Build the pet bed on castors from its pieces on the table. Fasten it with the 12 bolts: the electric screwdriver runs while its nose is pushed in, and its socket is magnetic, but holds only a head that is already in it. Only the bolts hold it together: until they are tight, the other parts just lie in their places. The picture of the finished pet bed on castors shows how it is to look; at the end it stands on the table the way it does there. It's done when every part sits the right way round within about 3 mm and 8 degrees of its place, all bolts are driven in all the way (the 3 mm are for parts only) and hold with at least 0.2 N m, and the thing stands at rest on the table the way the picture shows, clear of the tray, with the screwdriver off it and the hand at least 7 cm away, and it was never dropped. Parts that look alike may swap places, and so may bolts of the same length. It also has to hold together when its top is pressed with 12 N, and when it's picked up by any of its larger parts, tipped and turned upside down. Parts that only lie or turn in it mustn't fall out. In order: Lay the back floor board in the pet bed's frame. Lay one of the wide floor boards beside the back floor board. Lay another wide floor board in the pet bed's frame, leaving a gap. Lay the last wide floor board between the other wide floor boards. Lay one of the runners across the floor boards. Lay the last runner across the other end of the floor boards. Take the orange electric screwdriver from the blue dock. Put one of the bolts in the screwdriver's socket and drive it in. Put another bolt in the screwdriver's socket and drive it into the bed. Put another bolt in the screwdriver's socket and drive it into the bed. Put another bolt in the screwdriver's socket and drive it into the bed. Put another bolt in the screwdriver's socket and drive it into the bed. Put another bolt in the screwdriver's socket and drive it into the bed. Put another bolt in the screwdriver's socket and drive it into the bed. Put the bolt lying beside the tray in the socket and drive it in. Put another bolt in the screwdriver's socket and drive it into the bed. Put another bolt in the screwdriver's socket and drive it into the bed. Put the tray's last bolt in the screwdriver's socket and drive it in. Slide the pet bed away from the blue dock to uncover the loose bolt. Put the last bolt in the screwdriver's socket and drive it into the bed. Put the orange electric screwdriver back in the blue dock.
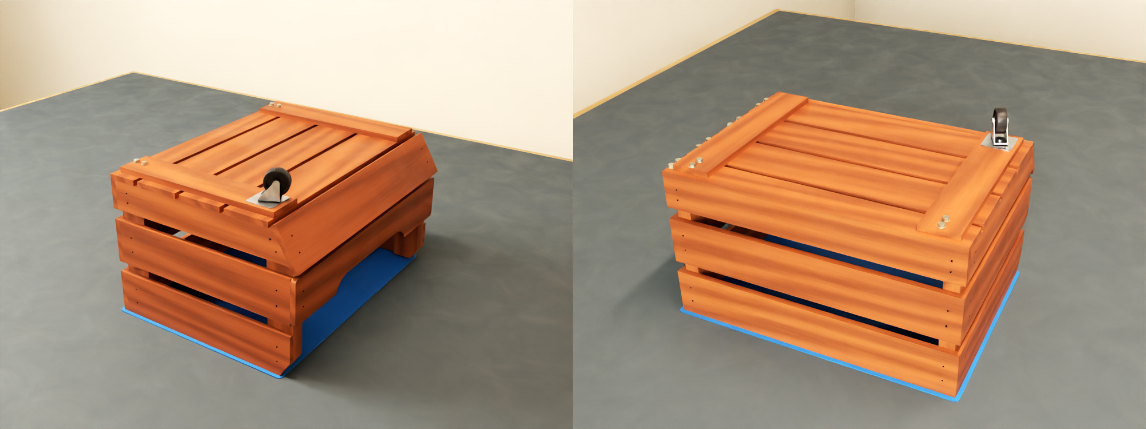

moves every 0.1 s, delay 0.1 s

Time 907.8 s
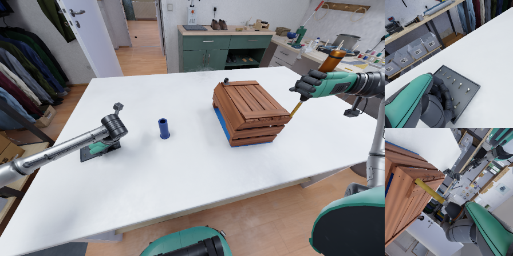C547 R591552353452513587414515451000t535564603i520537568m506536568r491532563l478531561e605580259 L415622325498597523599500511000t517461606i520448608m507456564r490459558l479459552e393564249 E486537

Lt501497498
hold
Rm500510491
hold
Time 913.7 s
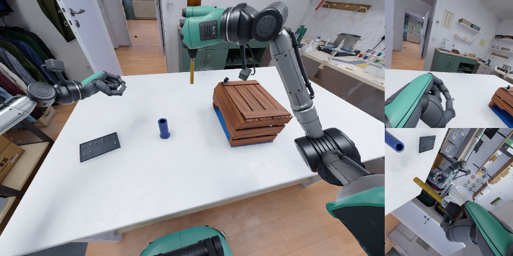C547 R491524359467513594407515465000t535564603i520538568m505536568r491532563l478531561e579568293 L440572356585545527518523404000t518461606i519449608m507456564r490458557l479459552e388567237 E486537

R452510502500502500500 L500527490502496476500
R454515502500502500500 L495529489500493476500
R455520502500502500500 L492530489499492476500
R455522502500502500500i501508488 L492530490499492476500
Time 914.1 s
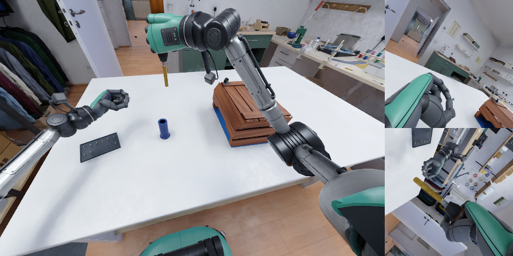C547 R471530361470512595406515468000t535564603i520538568m505536568r491532563l478531561e564570296 L440582353593514534532517407000t518461606i520449608m507456564r490458557l479459552e398585229 E486537

R455524502500502500500 L492528490499491477500
R455524502500502500500l500511486 L493523490499492479500
R455524502499502500500e469503499 L495512492499494485500
R455523501499502500500e475492504 L497501495499496491500
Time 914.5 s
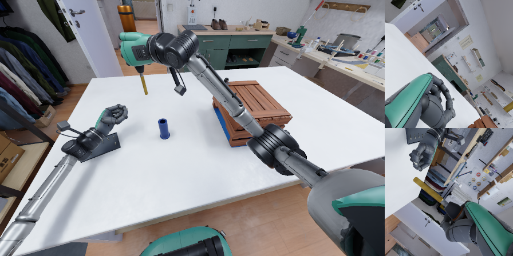C547 R453540362473512595405515471000t535564603i520538568m505536568r491532563l478531561e551572295 L436592349588486545546503411000t518461606i520449608m507456564r490458557l479459552e410596222 E486537

R457523502500502500500e476490504 L499494498500498496500
R460522502500502500500m500510492 L501491499500500498500
R467520501 L501493500
R476515500500501500500 L500495500
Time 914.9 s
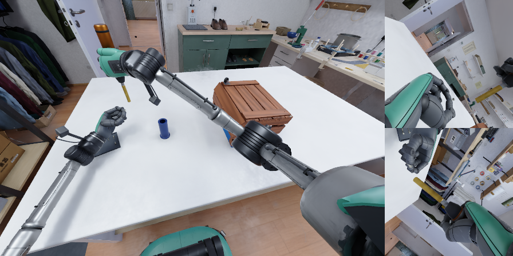C547 R435549363476512596404515474000t535564603i520538568m505536568r491532563l478531561e540570295 L435589348586481547548499412000t518461606i520449608m507456564r490458557l479459552e410596221 E486537

R488510500
R497505500r498511491
Ri501508489
Rl499510486
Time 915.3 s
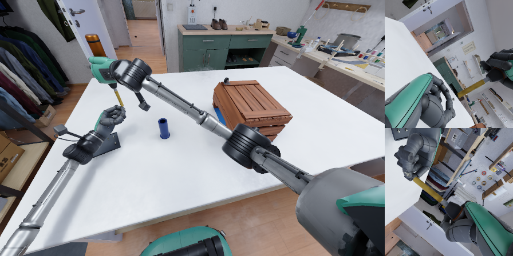C547 R431553363477512597404515475000t535564603i520538568m505536568r491532563l478531561e537570294 L435589348586481547548499412000t518461606i520449608m507456564r490458557l479459552e410596221 E486537

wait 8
Rm500511492
hold
hold
hold
hold
Lt499496498
hold
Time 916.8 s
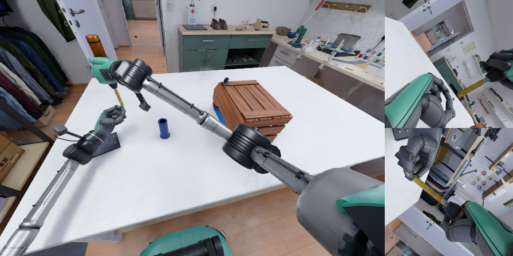C547 R431553363477512596404515475000t535564603i520538568m506536568r491532563l478531560e537570294 L435589348586481547548499412000t518461606i520449608m507456564r490458557l479459552e410596221 E486537

Rl500511487
Lt500497498
hold
Rm500510492r499511490
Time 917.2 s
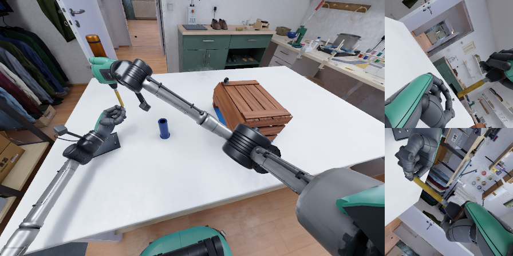C547 R431553363477512596404515475000t535564603i520538568m506536568r491532563l479531561e537570294 L435589348586481547548499412000t517461606i520449608m507456564r490458557l479459552e410596221 E486537

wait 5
Rl499510487
Rr499511491 Lt501497499
hold
hold
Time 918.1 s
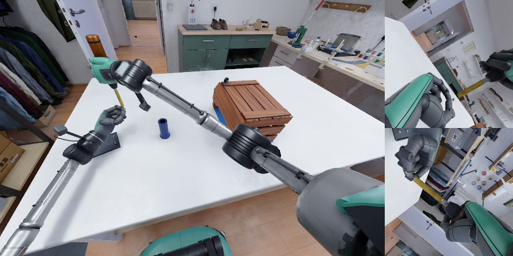C547 R431553363477512596404515475000t535564603i520538568m506536568r491532563l478531561e537570294 L435589348586481547548499412000t518461606i520449608m507456564r490458557l479459552e410596221 E486537

hold
Ri500508489
hold
hold
hold
Rr498511491
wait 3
Rm499510491
L500498500t501495498i501505497
Ri501508489 L499496500500500498500m500499499r499499499l500499499
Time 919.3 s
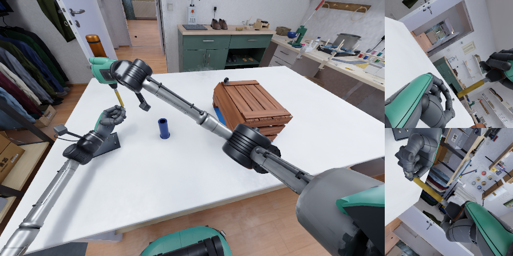C547 R431553363477512596404515475000t535564603i520538568m505536568r491532563l478531561e537570294 L435589349586481547548499412000t518461606i520449608m507456564r490458557l479459552e410596221 E486537

L499495500499500496500i501505496
L500495500499500496500
L500496500500500497500m500500499e507503501
Rm500510492 L501497500501500497500
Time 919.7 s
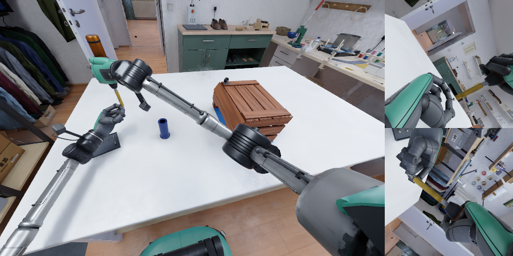C547 R431553363477512596404515475000t535564603i520538568m505536568r491532563l478531561e537570294 L435587349585477547548496412000t518460606i521449608m507455563r490457557l478458551e411596221 E486537

L501498500
L500497500
Rr499511490 L500496500
L500497499r500499499
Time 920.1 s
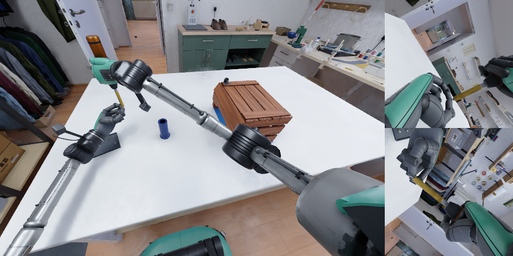C547 R431553363477512596404515475000t535564603i520538568m505536568r491532563l478531561e537570294 L435586349585476547548496412000t518460606i521449608m507455563r490457557l478458551e412597221 E486537

L499497499
L500498498
hold
L501498499
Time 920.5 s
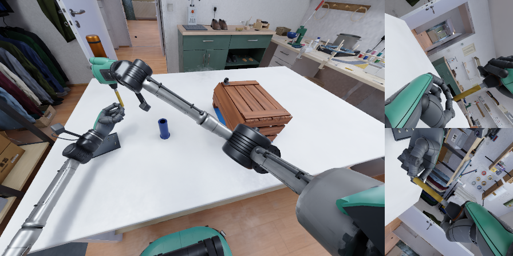C547 R431553363477512596404515475000t535564603i520538568m505536568r491532563l478531561e537570294 L435586349585476547548496412000t518461607i521449608m507455563r490457556l478458551e412597221 E486537

L501498500
Rm500510492 L501498501i500505497
Lt501495497
L500498500
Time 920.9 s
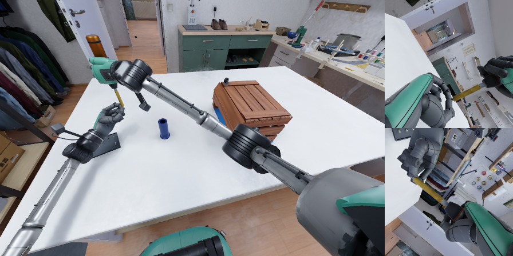C547 R431553363477512596404515475000t535564603i520538568m505536568r491532563l478531561e537570294 L435585349585476547548496412000t518460606i520450607m507455563r490457556l478458551e412597221 E486537

hold
L500498499
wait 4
Rr499511491
hold
hold
hold
Rr498511491 L501498499t501493496i500506496m500500501r500501500
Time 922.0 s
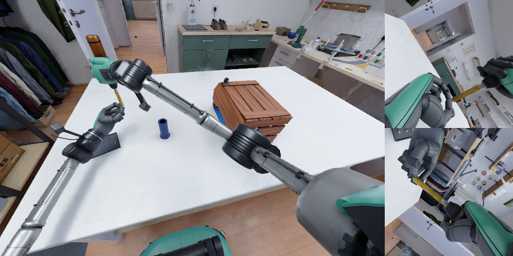C547 R431553363477512596404515475000t535564603i520538568m505536568r491532563l478531561e537570294 L435585349585476547548496412000t518460606i520450607m507455563r490457556l478458551e411597221 E486537

L501497499t502487492i502511492r500501501l500501501
L501496498500500501500t503483489i502515489
R500500500 L500495498
L500495499499500501500t504483489i503516488m500500499r500499499l501500499
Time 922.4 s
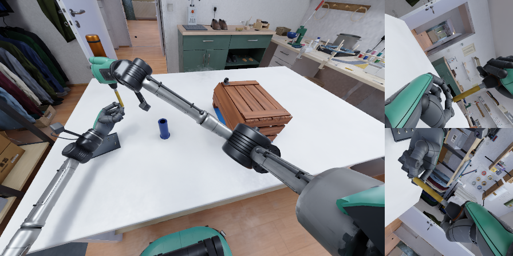C547 R431553363476513596404515475000t535564603i520538568m505536568r491532563l478531561e537570294 L435585348585476547548496412000t516459606i520450607m507455564r490458557l478459552e411597220 E486537

Ri501508489 L501494499499500501500
L501494499
L501495499t504483488i504517487l500499500
Rm501510492 L501495500
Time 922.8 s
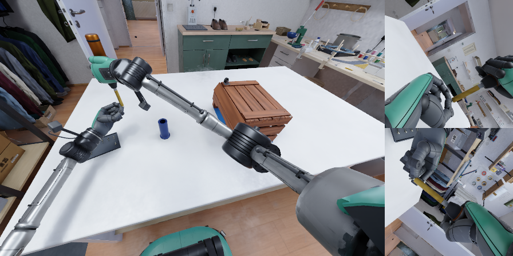C547 R431552363476514596404515474000t535564603i520538568m505536568r490532563l478531561e537570295 L435584348585478548548496412000t516458606i520450607m507455563r490457556l478459551e409596220 E486537

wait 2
Rr499511491 L501497499
hold
Rm500510492 Lt504486491i503513491
Lm500500501
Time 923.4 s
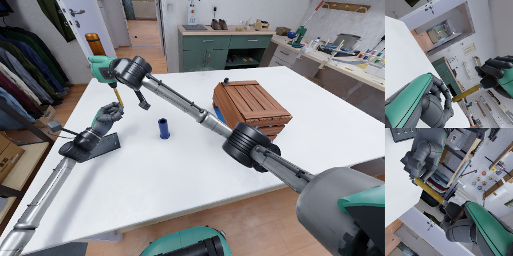C547 R431552363476514596405515474000t535564603i520538568m506536568r491532563l478531561e537569295 L435583348585477548548496412000t516458606i519450607m507455563r490457556l478458551e409596220 E486537

L501497500r500500501l501501501
Rm499510492
L501497500500500501500
Lm500500501
Lr500501500
Lt504487492i503512492
